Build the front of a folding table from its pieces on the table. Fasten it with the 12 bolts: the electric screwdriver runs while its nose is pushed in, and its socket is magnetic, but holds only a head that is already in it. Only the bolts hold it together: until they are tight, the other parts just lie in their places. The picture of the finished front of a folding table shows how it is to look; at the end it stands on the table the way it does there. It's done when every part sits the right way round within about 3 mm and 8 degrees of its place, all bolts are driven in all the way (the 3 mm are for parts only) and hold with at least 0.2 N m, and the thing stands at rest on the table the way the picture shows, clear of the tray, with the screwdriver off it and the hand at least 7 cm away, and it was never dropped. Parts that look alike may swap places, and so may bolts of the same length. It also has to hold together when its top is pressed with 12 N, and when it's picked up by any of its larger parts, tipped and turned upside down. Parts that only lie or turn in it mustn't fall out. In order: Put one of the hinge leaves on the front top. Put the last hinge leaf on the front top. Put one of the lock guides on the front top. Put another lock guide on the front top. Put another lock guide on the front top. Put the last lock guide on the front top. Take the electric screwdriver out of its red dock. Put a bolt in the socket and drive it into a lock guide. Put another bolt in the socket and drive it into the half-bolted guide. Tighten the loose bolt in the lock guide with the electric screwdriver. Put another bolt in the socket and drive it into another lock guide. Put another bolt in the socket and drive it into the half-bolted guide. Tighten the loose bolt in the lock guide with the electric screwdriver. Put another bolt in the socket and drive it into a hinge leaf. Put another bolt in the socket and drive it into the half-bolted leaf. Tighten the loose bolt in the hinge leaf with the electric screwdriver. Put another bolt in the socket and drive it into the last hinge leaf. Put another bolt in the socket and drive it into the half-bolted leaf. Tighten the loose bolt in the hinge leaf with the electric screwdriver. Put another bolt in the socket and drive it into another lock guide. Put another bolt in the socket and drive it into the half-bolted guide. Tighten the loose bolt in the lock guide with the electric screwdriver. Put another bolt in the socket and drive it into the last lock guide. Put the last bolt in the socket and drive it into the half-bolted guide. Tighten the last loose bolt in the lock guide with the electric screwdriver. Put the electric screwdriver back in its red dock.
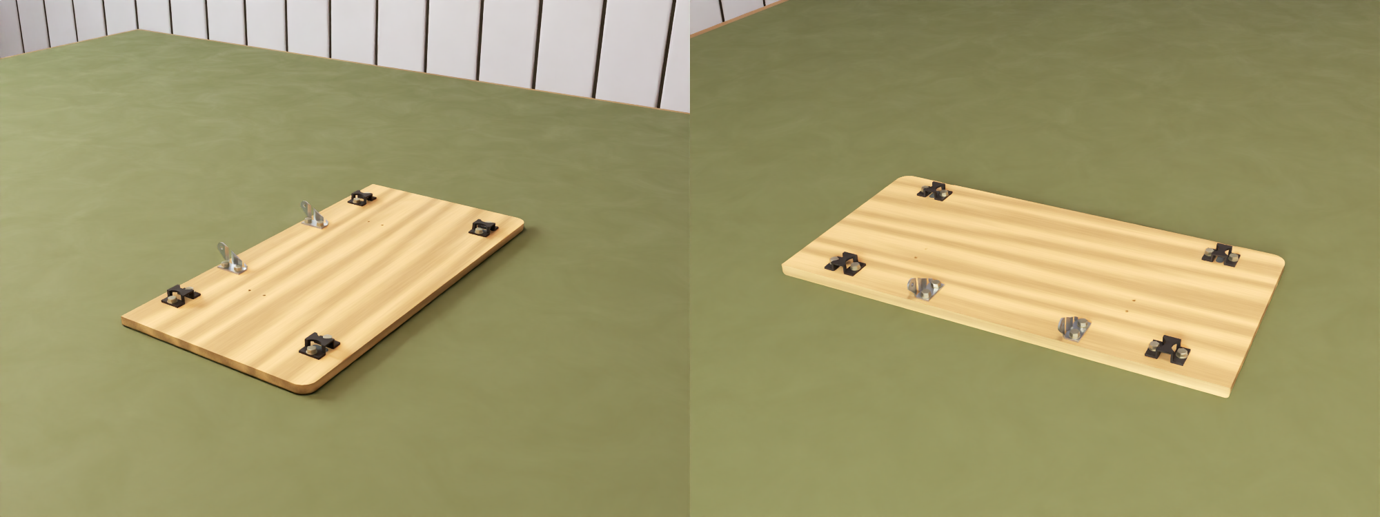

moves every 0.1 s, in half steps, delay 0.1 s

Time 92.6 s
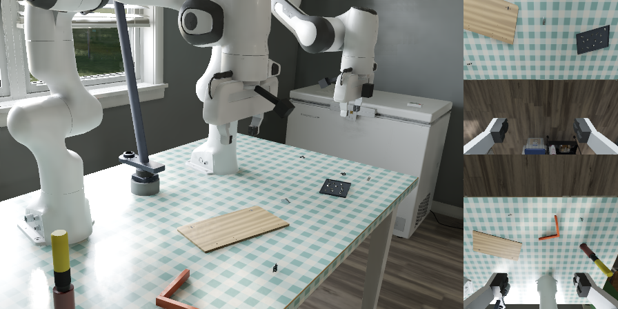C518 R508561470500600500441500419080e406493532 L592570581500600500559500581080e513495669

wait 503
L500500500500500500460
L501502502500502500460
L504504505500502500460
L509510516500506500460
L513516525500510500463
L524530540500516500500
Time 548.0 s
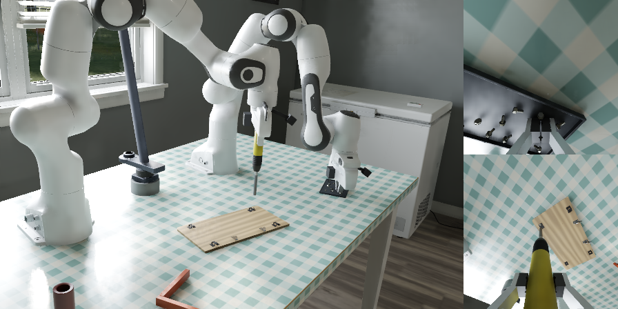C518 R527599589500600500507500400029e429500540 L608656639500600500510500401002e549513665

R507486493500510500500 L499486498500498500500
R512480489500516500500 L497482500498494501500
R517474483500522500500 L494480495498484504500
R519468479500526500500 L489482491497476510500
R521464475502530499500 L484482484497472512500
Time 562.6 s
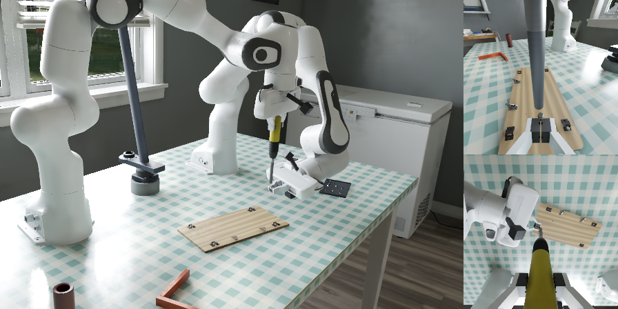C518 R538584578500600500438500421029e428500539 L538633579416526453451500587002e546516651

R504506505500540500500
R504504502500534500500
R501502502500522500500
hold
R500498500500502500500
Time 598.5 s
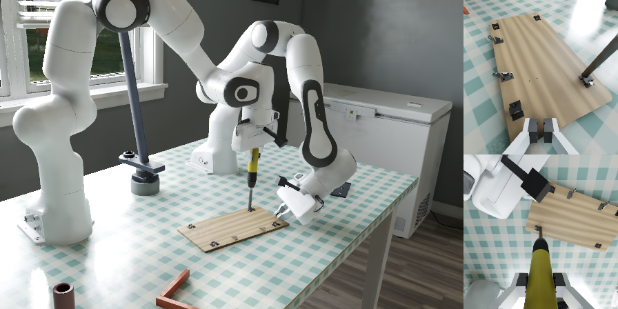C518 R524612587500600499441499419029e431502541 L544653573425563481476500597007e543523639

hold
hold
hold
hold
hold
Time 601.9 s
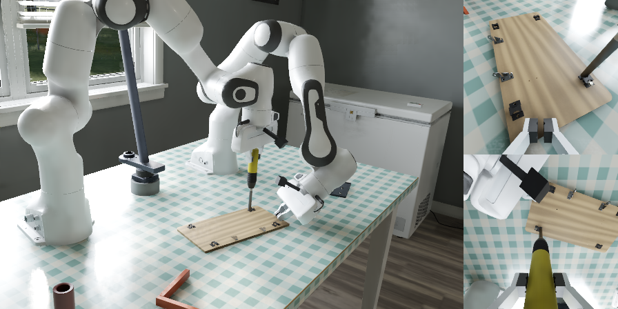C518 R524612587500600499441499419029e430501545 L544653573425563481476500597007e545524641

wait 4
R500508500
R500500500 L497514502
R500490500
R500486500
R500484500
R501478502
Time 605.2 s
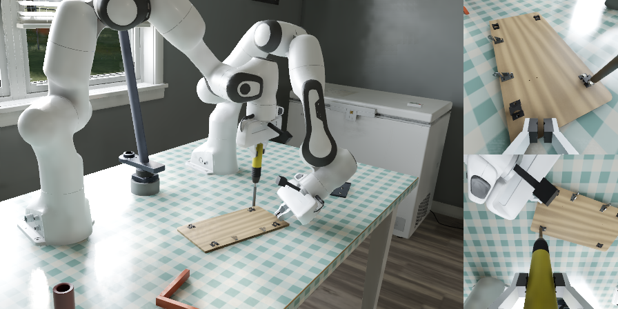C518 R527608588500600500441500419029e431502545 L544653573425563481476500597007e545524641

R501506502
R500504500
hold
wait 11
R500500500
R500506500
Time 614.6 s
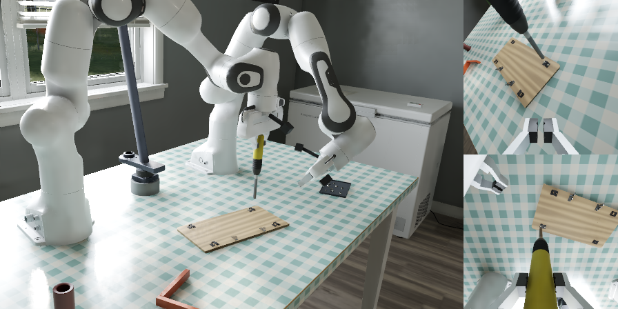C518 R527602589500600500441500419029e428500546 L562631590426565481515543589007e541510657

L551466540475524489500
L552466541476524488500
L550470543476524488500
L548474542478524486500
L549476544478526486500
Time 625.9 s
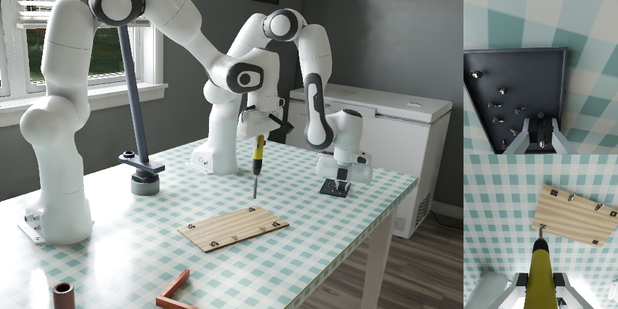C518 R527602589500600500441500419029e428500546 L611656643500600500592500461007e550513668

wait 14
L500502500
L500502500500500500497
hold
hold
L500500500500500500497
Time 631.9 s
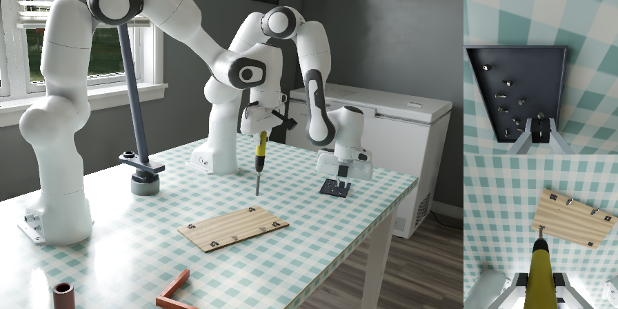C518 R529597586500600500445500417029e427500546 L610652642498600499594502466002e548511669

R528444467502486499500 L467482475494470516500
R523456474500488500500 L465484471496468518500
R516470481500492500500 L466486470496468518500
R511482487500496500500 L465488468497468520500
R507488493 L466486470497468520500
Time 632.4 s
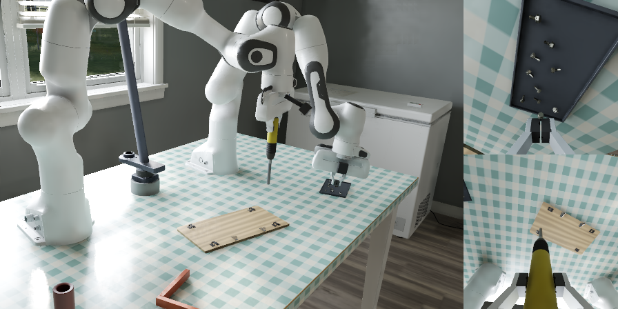C518 R536585578500600501455501411029e426499544 L602648635485599492599514493002e544508670

L466486470498470518500
L466488470500470520500
L465488468501470522500
L466488470501470522500
L466490470501470522500
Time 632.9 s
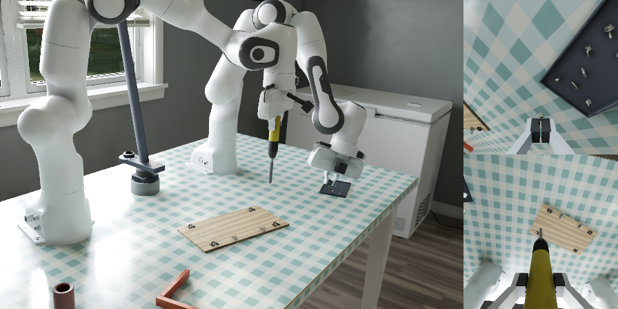C518 R537583577500600501455501410029e426499544 L593645627471594484592532521002e542506669

L466492470504470522500
L468492469504470522500
L469492471504472522500
L467492472505472524500
L466490470506472523500
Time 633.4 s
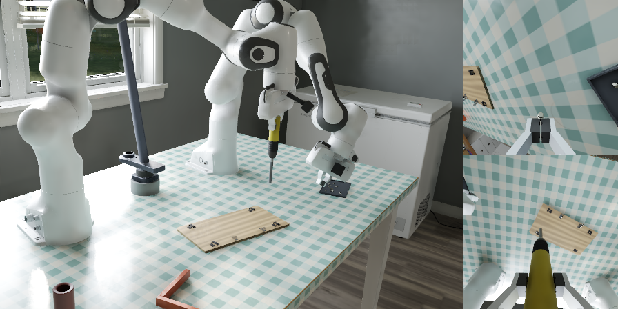C518 R537583577500600501455501410029e426499544 L584643619458588477575548546002e541506668

L465490468508472524500
L465490468508474524500
L466494470509474526500
L469494471509474526500
L467494472509476526500
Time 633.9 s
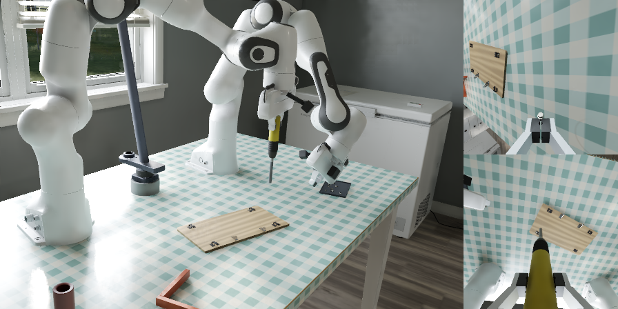C518 R537583577500600501455501410029e426499544 L575640611447579470548557566002e541506666

L466492473509476526500
L465492471511478526500
L465492471511478526500
L465490471513478528500
L466490470513478528500
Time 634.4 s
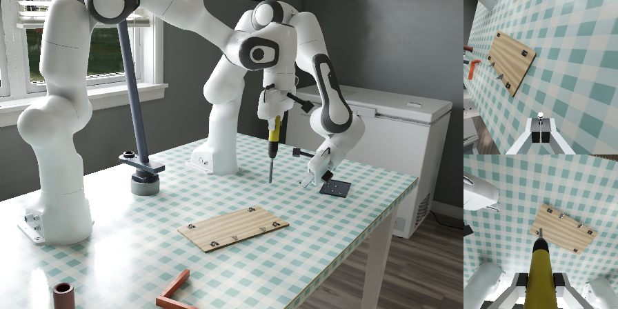C518 R537583577500600501455501410029e426499544 L566638603436568465518558579002e542508665

L468492469514480527500
L466494470514482527500
L466492470515482528500
L465492471514482529500
L466492470515482528500
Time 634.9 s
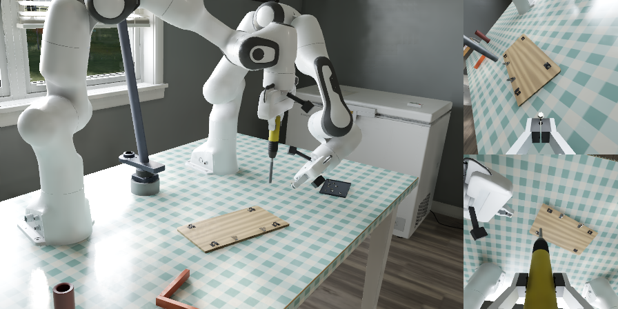C518 R537583577500600501455501410029e426499544 L557636595427556460488547587002e544510662

L466492470515484528500
L466490470517486530500
L467492472517486530500
L466492470517486530500
L465492471518488529500
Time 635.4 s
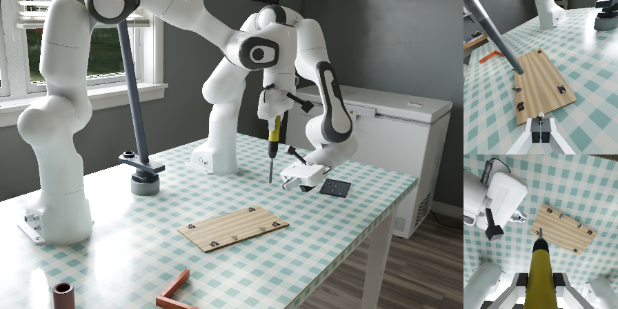C518 R537583577500600501455501410029e426499544 L548634587420542456465527590002e546512659

L465496476517490527500
L472498478515490524500
L478500484511492519500
L483502487508496514500
L487502492504498509500
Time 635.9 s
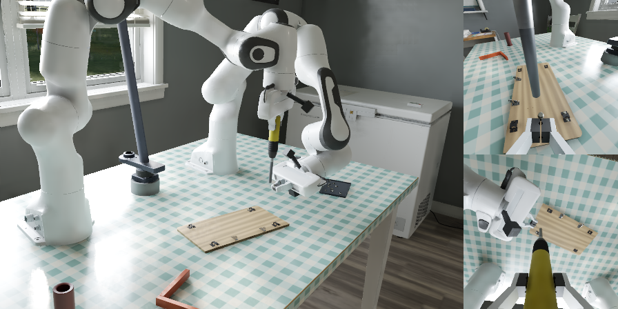C518 R537583577500600501455501410029e426499544 L540633581416529454453504588002e548516656

L491502494
hold
L497500500
hold
hold
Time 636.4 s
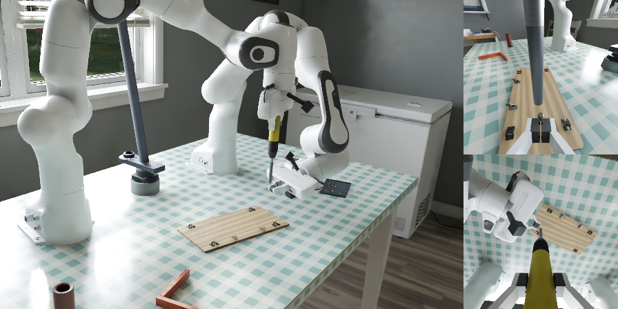C518 R537583577500600501455501410029e426499544 L538633579416527453452500588002e549517655

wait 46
R501498502500498500500
R504504505500496500500
R507510510500492500500
R507512510
R505506506500496500500
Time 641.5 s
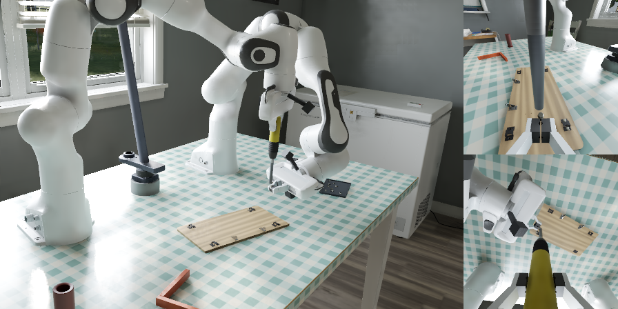C518 R538584578500600500458501409029e427500544 L538633579416527453452500588002e549517655

R501500502
hold
hold
hold
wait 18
R498498501499500498500
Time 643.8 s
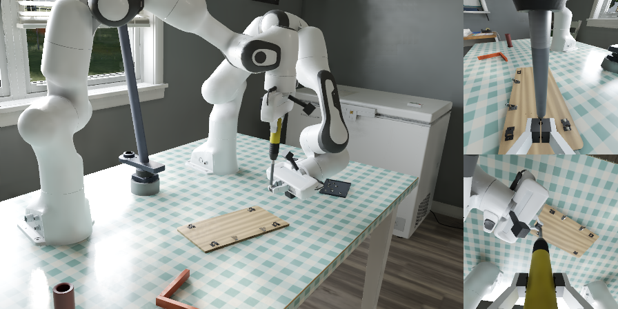C518 R538585579500600500460501408029e428500544 L538633579416527453452500588002e549517655

hold
hold
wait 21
R500500500
R500502500
R500504500
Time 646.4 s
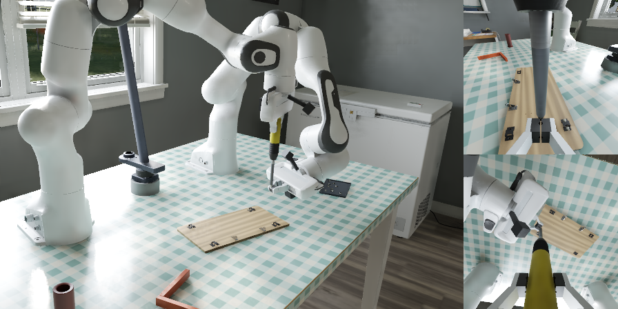C518 R538585579501600500460500408029e428500544 L538633579416527453452500588002e549517655

R500504500
R500504500500502500500
R500502500500508500500
R498502501500512500500 L500498500
R498500501500514500500
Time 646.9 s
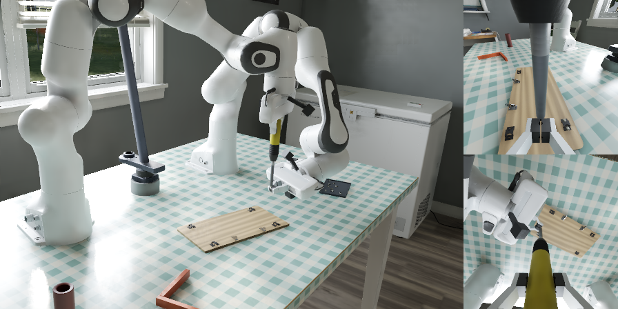C518 R538586579501600500456500410029e428500544 L538633579416527453452500588002e549517655

R500500500500514500500
R500500500500514500500
R500500500500514500500
R500500500500514500500
R500500500500514500500
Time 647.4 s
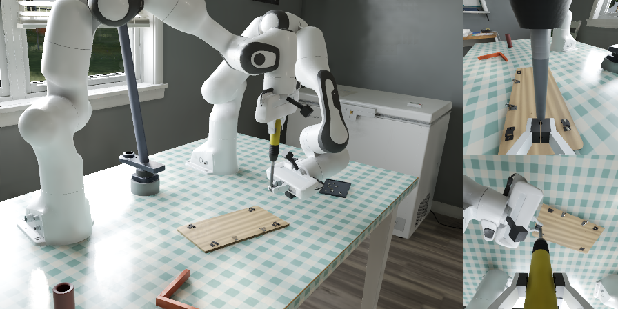C518 R538587579501600500445500417029e428500544 L538633579416527453452500588001e549517655

R500500500500512500500
R500500500500512500500
R500500500500514500500
R500500500500512500500
R500500500500502500500
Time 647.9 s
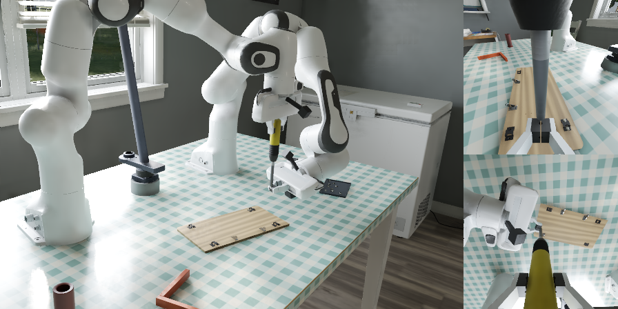C518 R538587579501600500435500424029e428500544 L538633579416527453452500588001e549517655

R500500500500494500500
R500500500500490500500
R500500500500492500500
hold
hold
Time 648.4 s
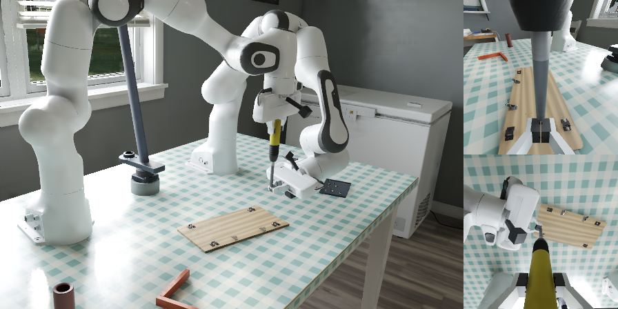C518 R538587579501600500439500421029e428500544 L538633579416527453452500588001e549517655

hold
R500498500
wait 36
L500502500500500500514
L500502500500500500511
R500496500
hold
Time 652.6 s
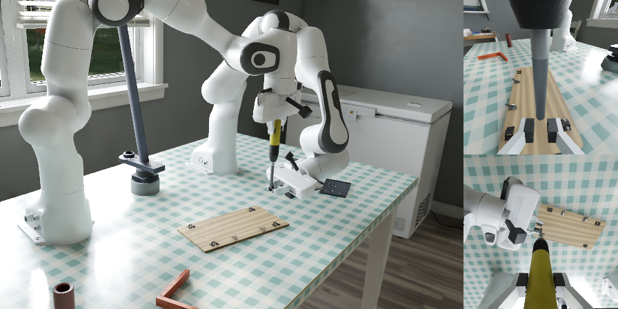C518 R538587579501600500439500421029e428500544 L538633579416527453452500588015e549517655

hold
L503500500
R496496498 L506500501
R491494494500496500500 L511502505502498499500
R487492492500492500500 L513502508502496499500
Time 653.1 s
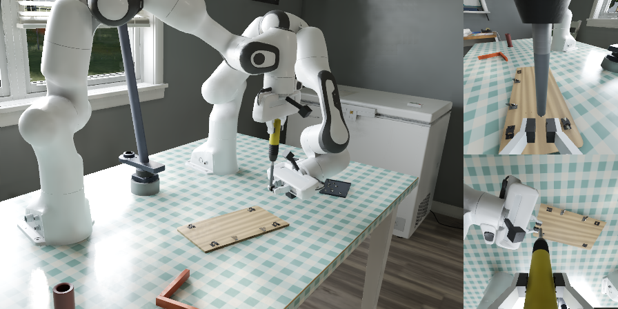C518 R538586579501600500439500421029e428500544 L539633579416527453452500588012e549517655

R486496491500486500500 L517508513505492494500
R488498487500478500500 L514516517509488489496
R494504482501470502500 L504524516514482485500
R502510479501466502500 L491530514516480484500
R508512480498466501500 L479532512514478482500
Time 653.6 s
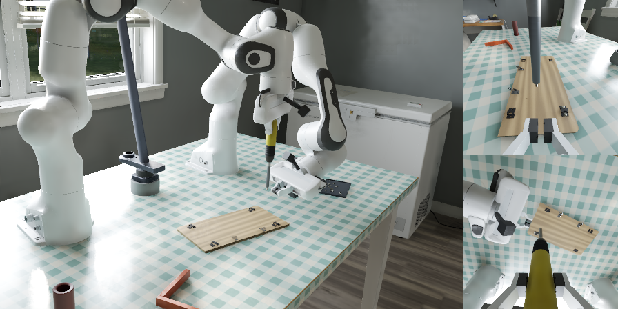C518 R535586575501600500456501410029e425499544 L542637583424537447442498581006e547514657

R510514483497466500500 L474532511514478482500
R512516486500464500500 L474530511516476481500
R514518485500464500500 L475530510516476481500
R517516486500464500500 L480530510513478483500
R515516487500464500500 L483530507511482487500
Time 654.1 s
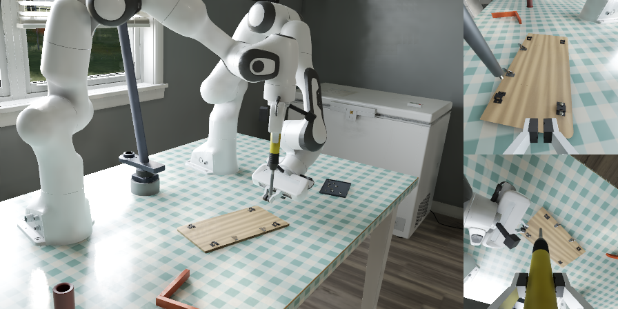C518 R538591571500600500488500401029e428500542 L535646586444555439426499567006e540510655

R515516487500466500500 L490526503510486490500
R513518488500466500500 L493522500507488493500
R512520486500464500500 L498516501504492495500
R512518486500464500500 L498510501
R512518489500464500500 L500504500
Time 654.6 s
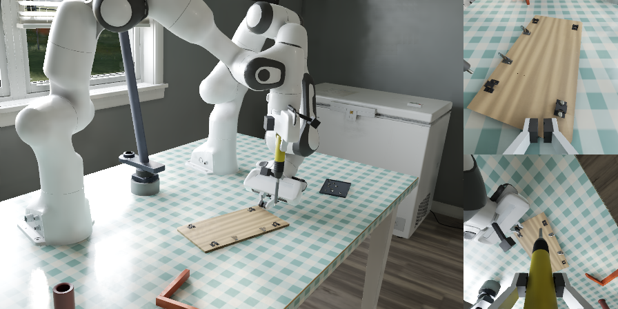C518 R542596567500600500522500402029e433502540 L533652587455563437419500558006e539511652

R511520492500464500500 L498502501
R510520493502468499500
R507520493500472500500
R504514495500478500500
R502514499500482500500
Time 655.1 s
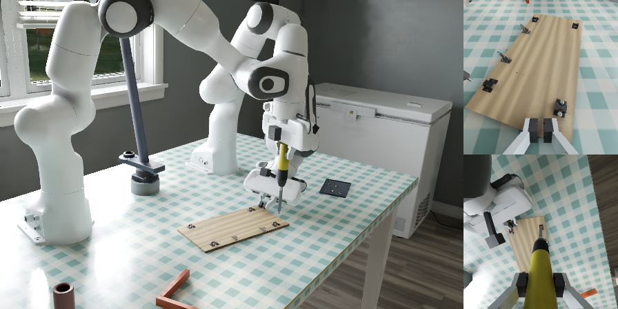C518 R544601565500600500550500413029e437505538 L533652587455563437419500558006e539511652

R502508499500490500500
R500508500500496500500
hold
R500502500
hold
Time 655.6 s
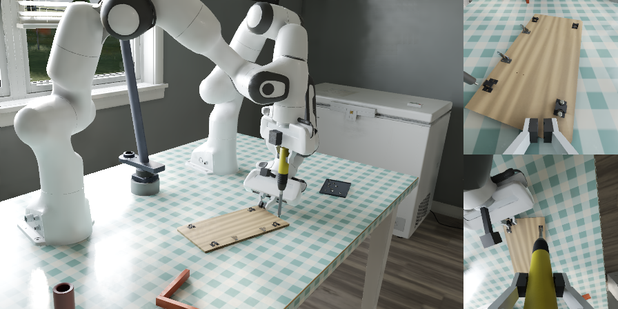C518 R545604565500600500555500417029e438506537 L533652587455563437419500558006e539511652

hold
hold
hold
hold
hold
hold
R500498500500498500500
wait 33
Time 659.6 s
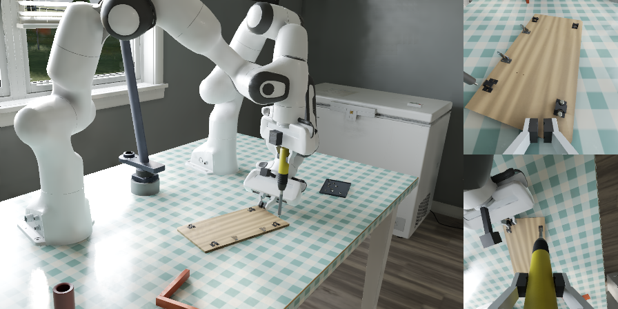C518 R545604565500600500556500417029e438506537 L533652587455563437419500558006e539511652

hold
hold
hold
hold
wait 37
R500508500
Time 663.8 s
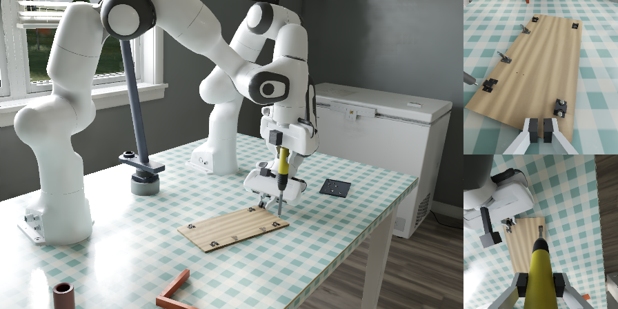C518 R545604565500600500556500417029e438506537 L533652587455563437419500558006e539511652

R499522498
R497530500
R498520501
hold
hold
